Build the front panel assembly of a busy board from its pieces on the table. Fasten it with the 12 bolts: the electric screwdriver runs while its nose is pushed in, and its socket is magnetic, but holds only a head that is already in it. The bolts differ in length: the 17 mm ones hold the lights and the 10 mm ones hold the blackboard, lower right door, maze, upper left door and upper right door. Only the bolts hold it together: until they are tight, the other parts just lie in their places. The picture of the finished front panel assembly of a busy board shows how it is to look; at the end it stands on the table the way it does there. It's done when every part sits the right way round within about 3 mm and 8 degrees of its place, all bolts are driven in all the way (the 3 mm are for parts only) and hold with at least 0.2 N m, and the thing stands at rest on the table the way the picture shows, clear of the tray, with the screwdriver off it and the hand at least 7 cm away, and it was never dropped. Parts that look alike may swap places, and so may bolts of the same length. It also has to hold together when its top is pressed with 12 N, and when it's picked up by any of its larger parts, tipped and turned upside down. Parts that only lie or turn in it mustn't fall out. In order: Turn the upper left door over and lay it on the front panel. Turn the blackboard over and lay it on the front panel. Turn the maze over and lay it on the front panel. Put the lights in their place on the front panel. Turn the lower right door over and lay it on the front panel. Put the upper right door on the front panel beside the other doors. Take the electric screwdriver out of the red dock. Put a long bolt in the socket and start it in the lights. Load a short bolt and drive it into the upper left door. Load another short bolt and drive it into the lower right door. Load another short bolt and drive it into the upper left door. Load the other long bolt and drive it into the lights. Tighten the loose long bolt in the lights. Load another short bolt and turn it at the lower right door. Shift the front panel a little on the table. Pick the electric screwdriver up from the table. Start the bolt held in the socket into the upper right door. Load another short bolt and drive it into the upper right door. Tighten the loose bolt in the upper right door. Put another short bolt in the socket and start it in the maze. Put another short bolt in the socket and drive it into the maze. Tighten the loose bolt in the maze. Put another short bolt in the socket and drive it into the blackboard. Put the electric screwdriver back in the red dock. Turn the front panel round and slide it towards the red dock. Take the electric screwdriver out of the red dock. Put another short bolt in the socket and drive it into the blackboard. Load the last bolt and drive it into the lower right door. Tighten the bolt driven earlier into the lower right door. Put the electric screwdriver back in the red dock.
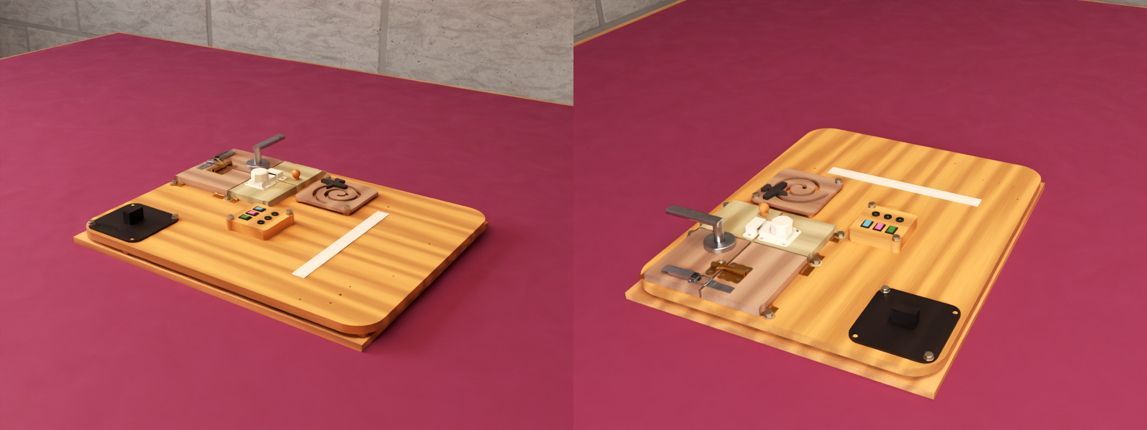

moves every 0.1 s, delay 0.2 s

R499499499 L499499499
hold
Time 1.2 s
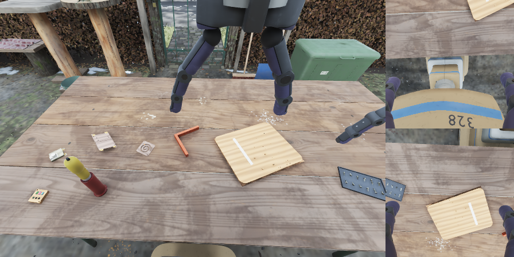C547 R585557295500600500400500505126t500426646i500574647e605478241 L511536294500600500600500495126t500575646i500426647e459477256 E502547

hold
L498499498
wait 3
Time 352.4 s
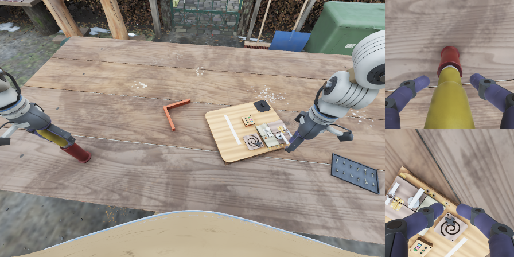C557 R578618310500600500435500424016t500484646i500516646e618524284 L394612312500600499402500520052t500534646i500466647e368519271 E500557

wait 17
Lt500499500i500502500
L501499499t500495500i500507499
L501500498t500490498i500515497
Lt500482495i500526492
Lt500482495i500524492
L500500499t500505502i500492503
Lt500508503i500487504
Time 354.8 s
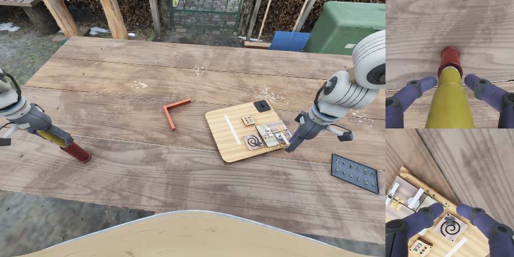C557 R578618310500600500435500424016t500484646i500516646e618524284 L394612312500600499402500520028t500524644i500479644e367520271 E500557

L500500499t500509503i500486504
Lt500504501i500494501
Lt500500499i500500499
L500500499t500497499i500503499
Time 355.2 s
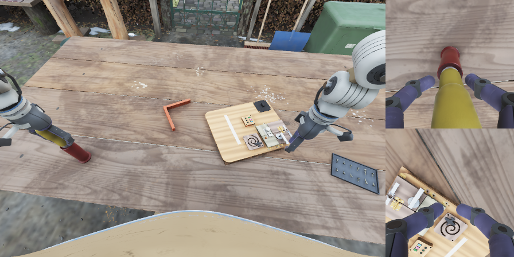C557 R578618310500600500435500424016t500484646i500516646e618524284 L394613312500600499402500520042t500529646i500471647e367520272 E500557

Lt500493498i500509498
L501500499t500487497i500518495
L501500499t500482494i500526491
Lt500504502i500495502
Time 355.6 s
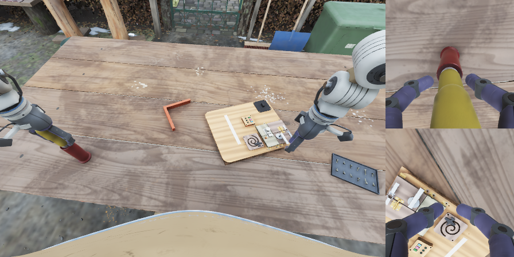C557 R578618310500600500435500424016t500484646i500516646e618524284 L394613312500600499402500520041t500529646i500471646e367520272 E500557

Lt500507502i500491503
Lt500508502i500489503
Lt500504501i500494501
Lt500495500i500505500
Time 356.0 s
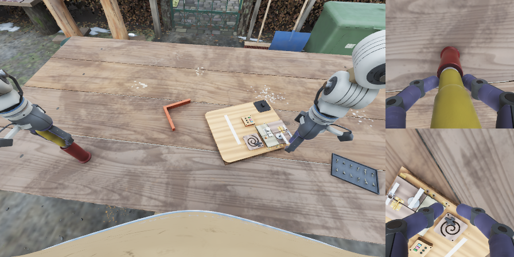C557 R578618311500600500435500424016t500484646i500516646e618524284 L394614312500600499402500520032t500525646i500477646e368520272 E500557

Lt500494500i500506500
Lt500494500
Lt500494500i500506500
L500500499t500494500i500506500
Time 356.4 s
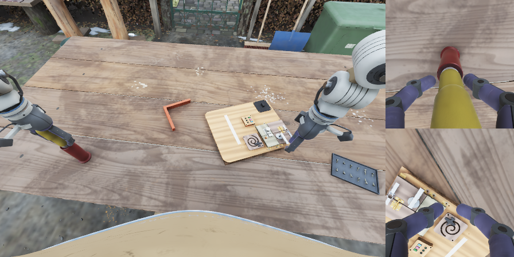C557 R578618310500600500435500424016t500484646i500516646e618524284 L394614312500600499402500520033t500525646i500475647e368520272 E500557

Lt500500499i500506500
Lt500492497i500510496
Lt500480491i500527487
Lt500469485i500540476
Lt500467483i500543473
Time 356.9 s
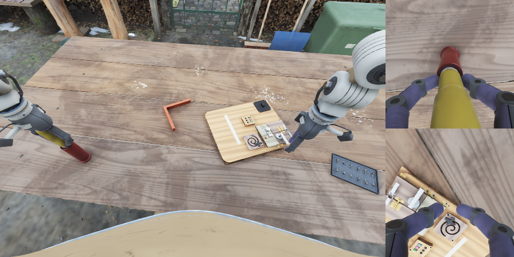C557 R578618311500600500435500424016t500484646i500516646e618524284 L394614312500600499402500520025t500522646i500481647e367520272 E500557

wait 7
Le491548497
hold
hold
hold
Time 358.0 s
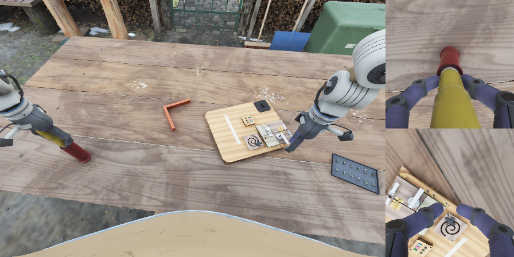C557 R578618311500600500436500424016t500484646i500516646e618525284 L394614312499600499402499520022t500520646i500482646e367525272 E500557

hold
hold
hold
hold
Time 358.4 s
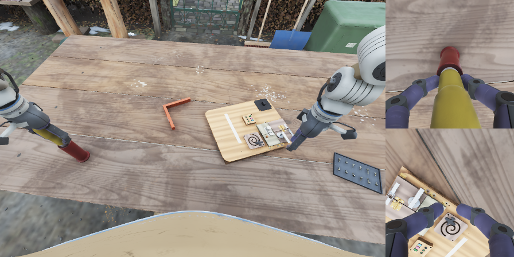C557 R578616310500600500435500424016t500484646i500516646e618523283 L394611312500600499402500520022t500520646i500482646e365530270 E500557

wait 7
Lt500478491i500530485
Lt500495499i500508498
Lt500502500i500499500
Lt500503500i500497500
Lt500506500i500493500
Lt500508500i500492500
Lt500505500
Lt500501500i500497500
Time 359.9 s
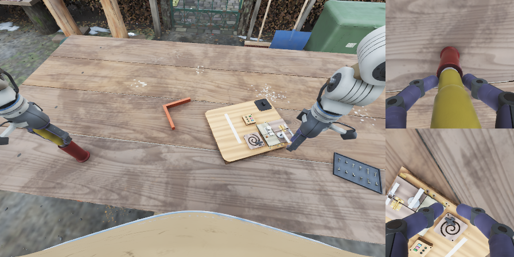C557 R578616310500600500435500424016t500484646i500516646e618523283 L394611312500600499402500520033t500526646i500476647e365530270 E500557

Lt500505500i500493500
L501498499i500494500
L501497499
L500496499e501494501
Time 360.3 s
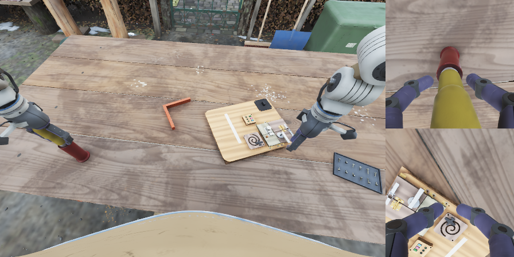C557 R578616310500600500435500424016t500484646i500516646e618523283 L394611312500600499402500520045t500531646i500469647e365530270 E500557

L500496499
hold
hold
hold
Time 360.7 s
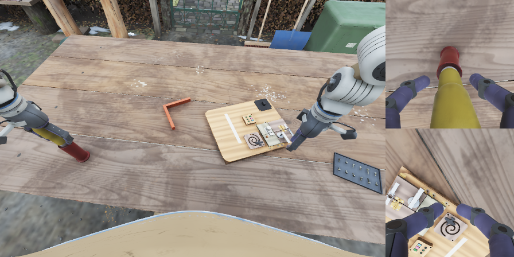C557 R578616310500600500435500424016t500484646i500516646e618523283 L394610312500600499402500520051t500534646i500466647e365528270 E500557

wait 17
L501498499500500499500
L500498499500500498500
L500498499500500498500e500496499
L500498499499500497500
L499497499499500497500
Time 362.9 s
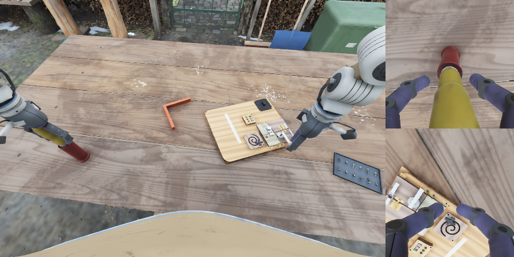C557 R578616310500600500435500424016t500484646i500516646e618523283 L394610312502600499402502519051t500534646i500466647e365528270 E500557

L499497499500500497500e500495499
hold
hold
hold
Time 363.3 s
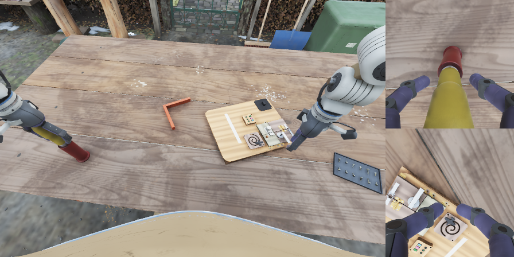C557 R578616310500600500436500424016t500484646i500516646e618523283 L393610312506600498402506520051t500534646i500466647e364527269 E500557

L501498499500500500500
hold
hold
hold
L500499499
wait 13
Lt500499500i500501500
L501499499
L501500498t500497499i500504499
Lt500490498i500515497
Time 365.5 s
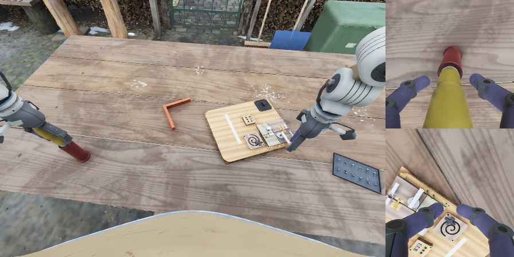C557 R578617310500600500435500424016t500484646i500516646e618523283 L393610312506600498402506520051t500534646i500466647e364526269 E500557

L500500499t500483495i500524493
L500500499t500483496i500524493
L501500499t500505502i500492503
L500500499t500509503i500489503
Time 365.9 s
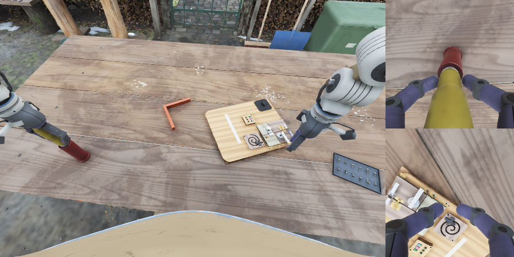C557 R578617310500600500435500424016t500484646i500516646e618523283 L393611312506600498402506520025t500522643i500480644e364527269 E500557

L500501499t500510503i500487504
Lt500504501i500494501
Lt500498500i500501500
Li500504499
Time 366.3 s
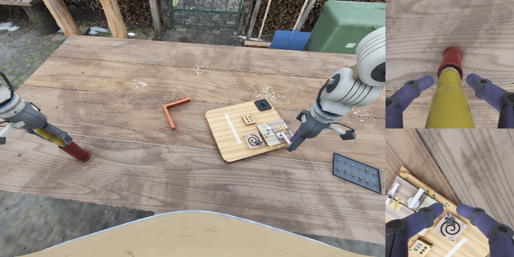C557 R578617310500600500435500424016t500484646i500516646e618523283 L393611312506600498402506520042t500530646i500471647e364527269 E500557

L501500499
hold
hold
hold
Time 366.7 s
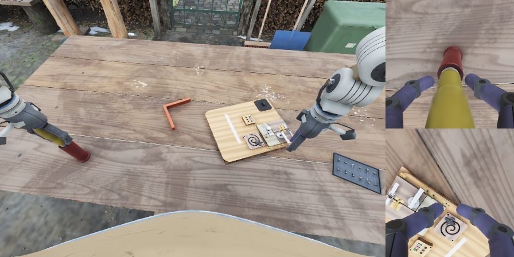C557 R578617310500600500435500424016t500484646i500516646e618523283 L394612312506600498402506520039t500528646i500472646e364527269 E500557

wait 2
Lt500494500i500505500
L500500498
Lt500494500
Lt500494500i500505500
Lt500499500i500505500
hold
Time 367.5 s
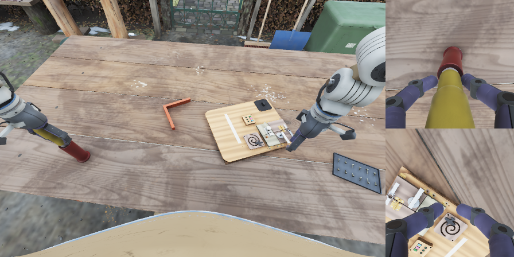C557 R578617310500600500435500424016t500484646i500516646e618523283 L393612312506600498402506520029t500522646i500477646e364527269 E500557

Lt500492497i500508497
Lt500479492i500525489
Lt500469485i500539478
Lt500467482i500542474
L501499499i500542474
Lt500468483
hold
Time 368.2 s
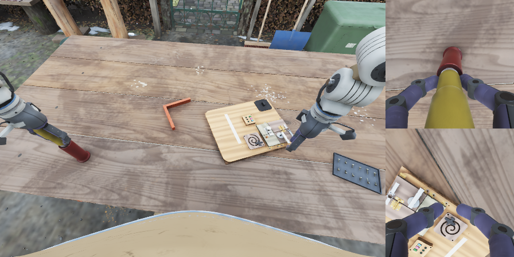C557 R578617310500600500435500424016t500484646i500516646e618523283 L393612312506600498402506520022t500519646i500480646e364527269 E500557

hold
hold
Le499518502
hold
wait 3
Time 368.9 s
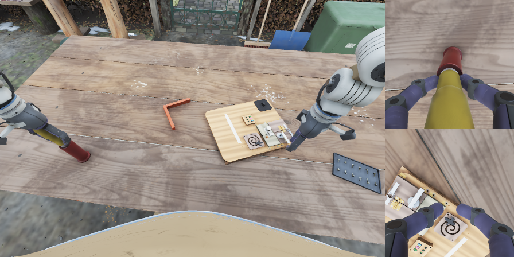C557 R578617310500600500435500424016t500484646i500516646e618523283 L393612312506600498402506519022t500519646i500480646e364532269 E500557

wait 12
L501496499
L501492499
L500484499
L499474499
L499465500
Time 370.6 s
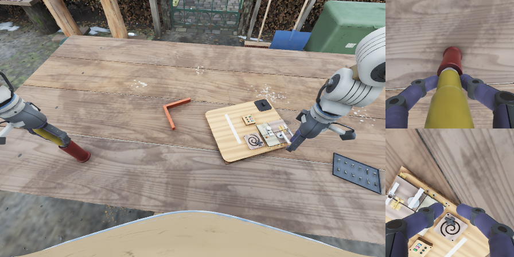C557 R578617310500600500435500424016t500484646i500516646e618523283 L393611312506600498402506520022t500519646i500480646e364531269 E500557

L499460500
L499458500
L498457500i500543474
L498459500
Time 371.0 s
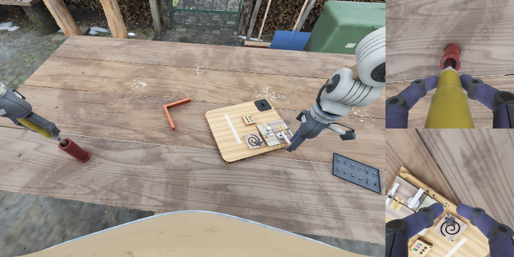C557 R578617310500600500435500424016t500484646i500516646e618523283 L393598312506600499402506520022t500519646i500480646e365521267 E500557

L499465499
L499474499
L499484499
hold
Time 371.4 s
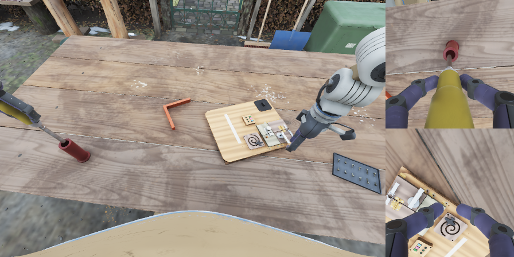C557 R578617310500600500435500424016t500484646i500516646e618523283 L392583313506600499402506520022t500519646i500480646e368507264 E500557

hold
L501498499
hold
hold
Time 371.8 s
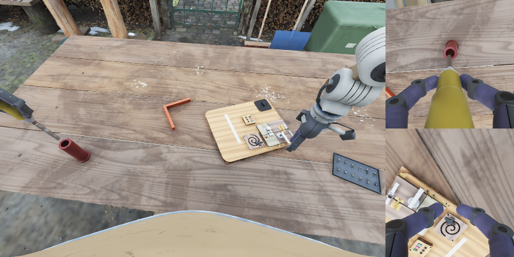C557 R578617310500600500436500424016t500484646i500516646e618523283 L391578313506600498402506520022t500519646i500480646e369504263 E500557

hold
hold
hold
hold
Lt500469484
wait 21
R500499499t500496500i500503500
R497500500 L501496499
R492501501499501499500t500496500i500504500 L501494499
R484503502497502497500t500491500i500510500 L505492499
R476506504496503496500t500496500i500504500 L510491500i500543473e509490503
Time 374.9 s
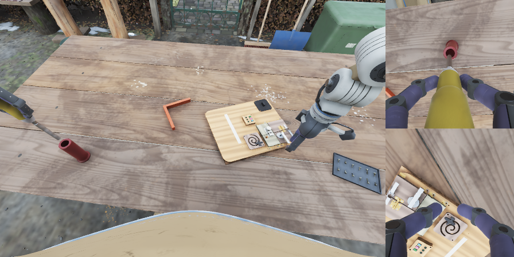C557 R578617311500600500435500424020t500481646i500518646e618523284 L392578313506600498402506520022t500519646i500480646e369504264 E500557

R471507505495504495500t500486500i500514500 L521493502
R470507505495504494500t500496500i500504500 L532495503500500501500
R468507505495504495500t500486500i500514500e452501523 L542498504e519489518
R469508505495504495500t500497500i500504500e450499519 L547502505500500501500
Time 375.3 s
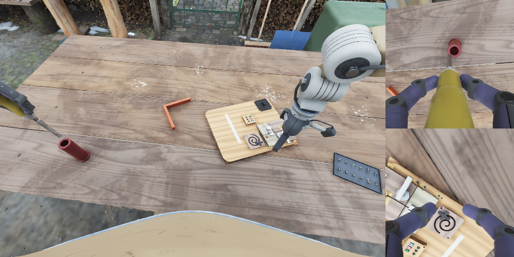C557 R570619312505600495433500426033t500475646i500524647e606524293 L395575313506600498402506520022t500519646i500481646e372500264 E500557

R469507506495504495500t500486500i500515500 L550503505501500501500
R469507506495504495500t500494501i500504500 L550503505501500501500
R470506505496504495500t500487500i500514500 L549502505
R472506505496504495500t500491500i500504500 L550503506500500500500e534494527
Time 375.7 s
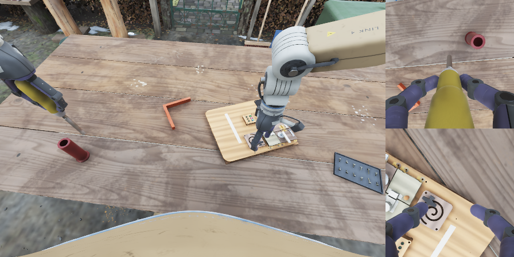C557 R555622315514598485428500431057t500462646i500536647e585524302 L415576316503600499402503520022t500519646i500480646e382495273 E500557

R479505504497503497500t500488500i500515500 L550503507500500501500
R486503502498502498500t500480500i500523500 L549503507
R493502500 L551503506501500500500
Ri500513499e492499499 L550503505501500501500
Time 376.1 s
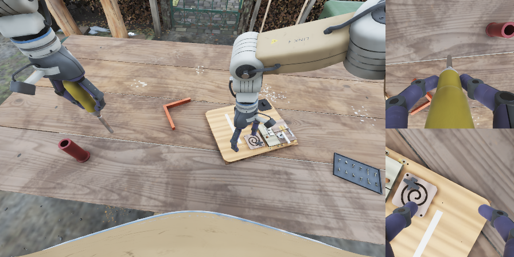C557 R543626318519596478424500435082t500448646i500547647e566530304 L436579318500600499402501520022t500519646i500480646e396494283 E500557

L547503504
L542503504
L532501504501500500500
L521500502
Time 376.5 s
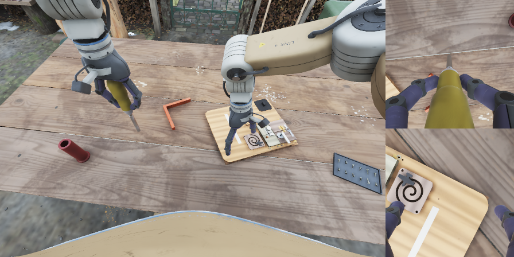C557 R541627318520595477423500436120t500432646i500568647e562530304 L456581321498600499402499520022t500519646i500480646e414494292 E500557

L510499500
L503498499
Le503499498
hold
